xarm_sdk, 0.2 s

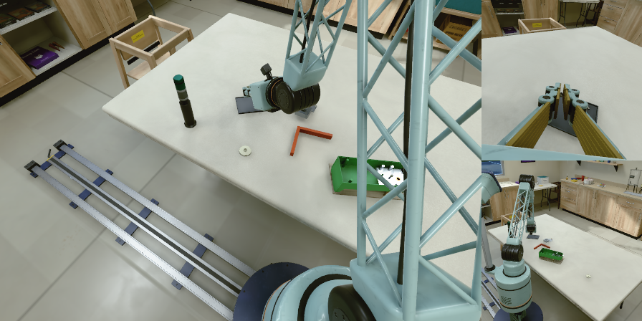R 770 214 73, 73 38 -57, 45 -89 -3, 6. Base. Head 2 57. Camera 50 213 664, 55 2 -84, 4 -100 0
arm.set_servo_cartesian([769.5, 213.6, 72.6, -177.4, -54.9, 24.6])
arm.set_gripper_position(30)
base.move(0.0, 0.0, 0.0)
head.move(2.5, 56.6)

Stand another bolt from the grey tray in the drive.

arm.set_servo_cartesian([764.4, 180.9, 97.0, -170.1, -49.6, 5.9])
arm.set_gripper_position(32)
base.move(0.0, 0.1, 0.0)
